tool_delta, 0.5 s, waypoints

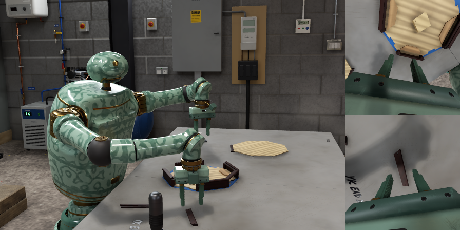R 53 555 1311, 0 100 1, 99 0 13, 51. L 126 442 1820, 0 100 -1, -95 0 -30, 44. Base. Camera 1373, 0 19 98, 100 2 0

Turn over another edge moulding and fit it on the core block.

R508499513500500500492 L500500500
